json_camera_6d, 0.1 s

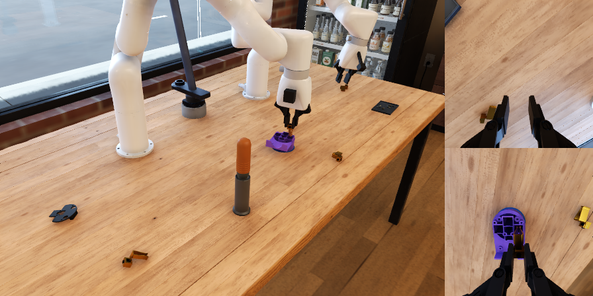R 224 -92 1185, 0 86 52, 88 24 -40, 16. L 526 -307 1576, -20 83 52, -96 -7 -26, 31. Camera 645, 0 -86 -51
{"right": {"position": [0.224, -0.092, 1.185], "rotation": [0.466, -0.456, 0.759, 0.885, 0.243, -0.398], "gripper": 0.016}, "left": {"position": [0.526, -0.307, 1.576], "rotation": [0.177, 0.554, -0.813, -0.964, -0.067, -0.256], "gripper": 0.031}}

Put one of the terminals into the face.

{"right": {"position": [0.224, -0.093, 1.185], "rotation": [0.466, -0.456, 0.759, 0.885, 0.243, -0.397], "gripper": 0.000}, "left": {"position": [0.549, -0.324, 1.619], "rotation": [0.034, 0.529, -0.848, -0.995, -0.065, -0.081], "gripper": 0.031}}
